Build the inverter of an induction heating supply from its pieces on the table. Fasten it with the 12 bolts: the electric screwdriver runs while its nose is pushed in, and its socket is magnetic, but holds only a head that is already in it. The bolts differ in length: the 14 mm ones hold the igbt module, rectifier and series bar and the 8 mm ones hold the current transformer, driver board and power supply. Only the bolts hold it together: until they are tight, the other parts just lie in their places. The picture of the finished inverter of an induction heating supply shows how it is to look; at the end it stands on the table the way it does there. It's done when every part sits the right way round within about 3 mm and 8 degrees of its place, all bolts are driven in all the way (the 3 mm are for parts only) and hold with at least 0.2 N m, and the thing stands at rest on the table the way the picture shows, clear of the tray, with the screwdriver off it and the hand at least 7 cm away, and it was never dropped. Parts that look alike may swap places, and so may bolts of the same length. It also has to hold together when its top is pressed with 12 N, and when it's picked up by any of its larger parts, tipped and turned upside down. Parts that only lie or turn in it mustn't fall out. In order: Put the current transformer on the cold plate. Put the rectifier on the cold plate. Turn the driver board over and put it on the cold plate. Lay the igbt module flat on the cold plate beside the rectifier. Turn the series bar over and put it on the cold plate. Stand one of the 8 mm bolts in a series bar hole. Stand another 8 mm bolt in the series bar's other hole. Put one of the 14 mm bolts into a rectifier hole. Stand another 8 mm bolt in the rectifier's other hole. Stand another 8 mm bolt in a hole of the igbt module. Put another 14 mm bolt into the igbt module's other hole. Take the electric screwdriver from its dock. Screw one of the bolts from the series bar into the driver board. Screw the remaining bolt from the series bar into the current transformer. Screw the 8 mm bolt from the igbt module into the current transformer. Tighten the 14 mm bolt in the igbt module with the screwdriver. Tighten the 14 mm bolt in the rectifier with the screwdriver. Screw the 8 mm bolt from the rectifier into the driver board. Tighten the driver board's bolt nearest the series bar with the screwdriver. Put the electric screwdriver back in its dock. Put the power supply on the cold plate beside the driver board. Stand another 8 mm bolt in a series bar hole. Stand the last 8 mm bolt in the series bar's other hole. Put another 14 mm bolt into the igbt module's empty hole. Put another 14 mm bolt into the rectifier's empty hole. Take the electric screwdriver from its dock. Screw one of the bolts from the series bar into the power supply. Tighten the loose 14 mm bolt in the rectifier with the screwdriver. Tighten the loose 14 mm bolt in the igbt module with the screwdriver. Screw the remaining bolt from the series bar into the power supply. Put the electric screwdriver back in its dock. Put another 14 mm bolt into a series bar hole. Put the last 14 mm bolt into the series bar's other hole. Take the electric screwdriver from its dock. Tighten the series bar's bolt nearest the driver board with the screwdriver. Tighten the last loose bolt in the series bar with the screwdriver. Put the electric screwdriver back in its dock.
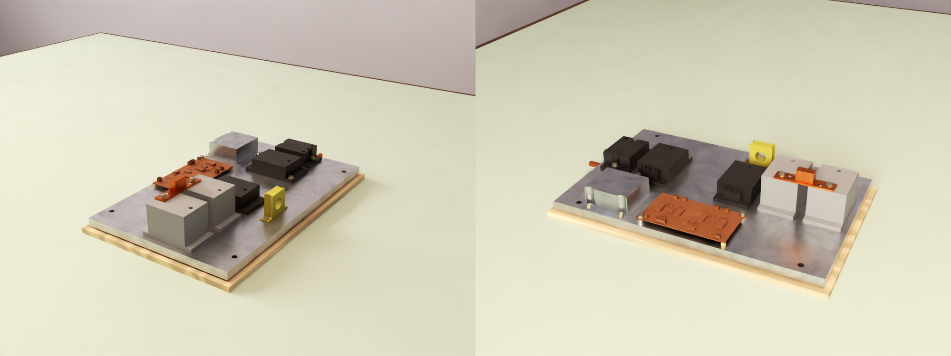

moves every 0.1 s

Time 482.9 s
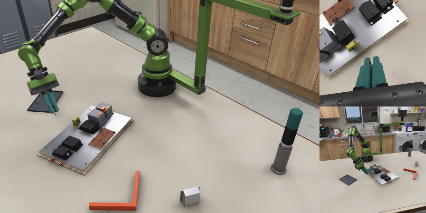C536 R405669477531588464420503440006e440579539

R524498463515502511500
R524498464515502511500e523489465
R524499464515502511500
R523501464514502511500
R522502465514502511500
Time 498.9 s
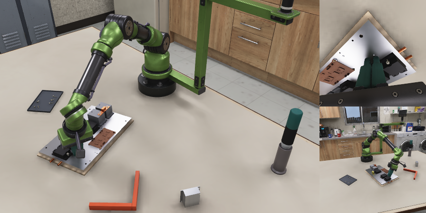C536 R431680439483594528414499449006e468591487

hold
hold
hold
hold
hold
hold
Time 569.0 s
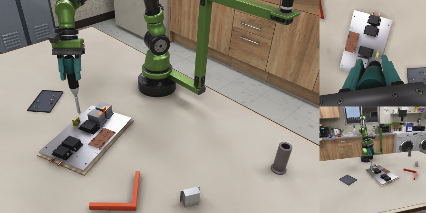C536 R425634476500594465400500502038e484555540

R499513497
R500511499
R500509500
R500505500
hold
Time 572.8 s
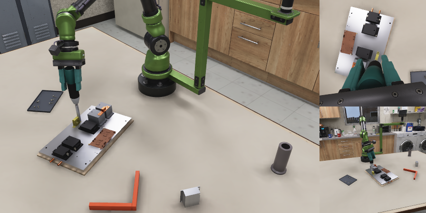C536 R424643475500594465400500502038e480556538

R500503500
hold
hold
R501503500
hold
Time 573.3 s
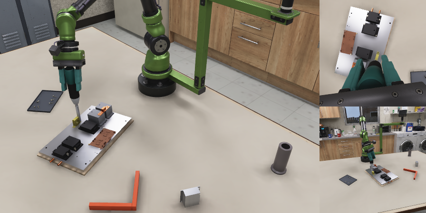C536 R425643475500594465400500502038e480556538

R500503500
R500503500
hold
R500503500
hold
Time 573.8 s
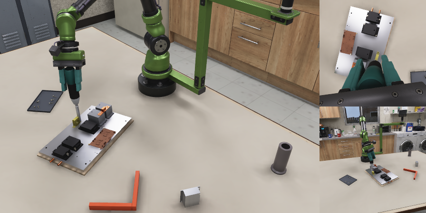C536 R425643475500594465400500502038e480556538

R500503500
hold
hold
R500503501
hold
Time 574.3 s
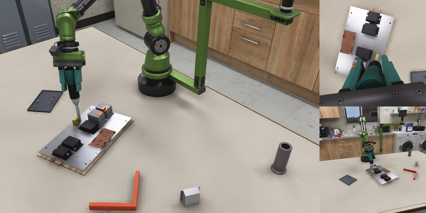C536 R425643475500594465400500501038e480556538

hold
R500504500
hold
hold
hold
hold
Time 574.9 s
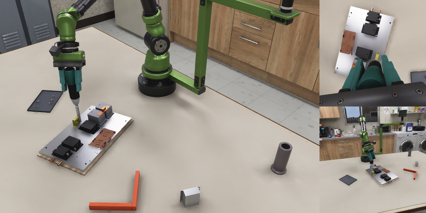C536 R425644475500594465400500502038e480556538

hold
hold
R500503500
R500501500
R500499500
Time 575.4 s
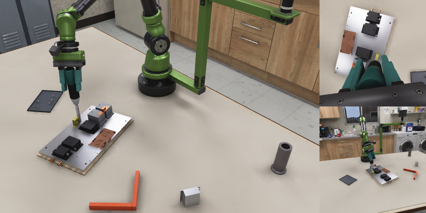C536 R425643475500594465400500502038e480556538

R500499500
R500499500
hold
hold
hold
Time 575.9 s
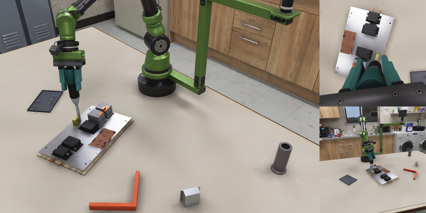C536 R425643475500594465400500502038e480556538

hold
hold
hold
hold
hold
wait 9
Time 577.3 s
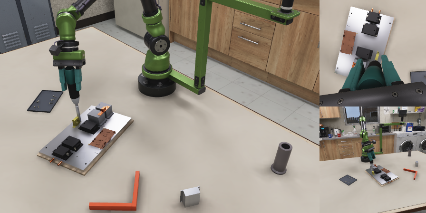C536 R425643475500594465400500502038e480556538

hold
hold
hold
hold
hold
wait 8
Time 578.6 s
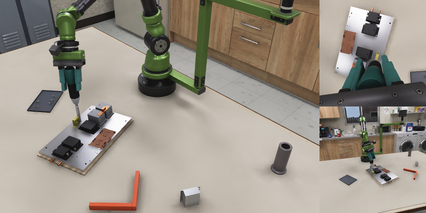C536 R425643475500594465400500502038e480556538

hold
hold
hold
hold
hold
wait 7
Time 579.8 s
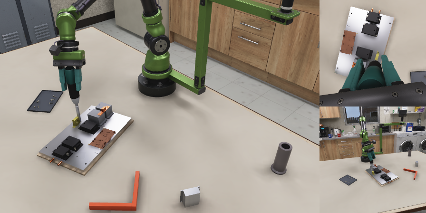C536 R425643475500594465400500502038e480556538

hold
hold
hold
hold
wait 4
R500496500
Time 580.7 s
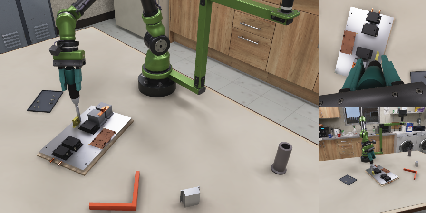C536 R425643475500594465400500502038e480556538

R500492500
R500489500
R500489500
R500483500
R500477499
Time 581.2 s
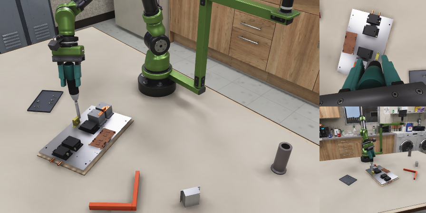C536 R425638475500594465400500502038e482555539

R497482485500499500500
R493493466500497500500
R493500456500497500500
R493500457500498500500
R494500466500498500500
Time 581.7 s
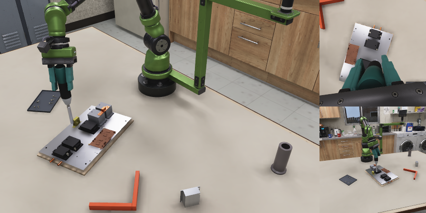C536 R422633459501594465400500498038e474559532

R495500476499498500500
R497500487
hold
hold
hold
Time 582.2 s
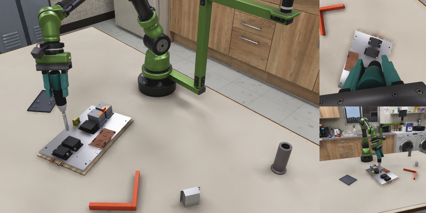C536 R420634452502594465400500496038e470561529

hold
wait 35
R499503498
R498508495
R498511495
R498512497
